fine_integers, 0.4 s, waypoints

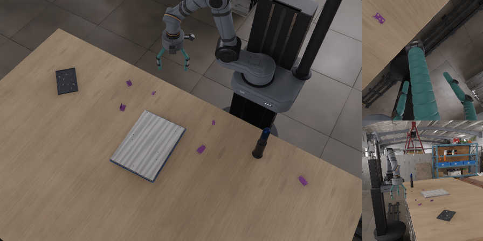R 164 -395 53, 0 0 -100, 0 -100 0, 128. Base. Camera 1207 264 1475, -46 -27 -84, -52 85 2
16444,-39519,5313,31398,3,20,12800,0,0,0

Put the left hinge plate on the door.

19388,-41612,5552,31298,-2609,20,8135,0,0,0
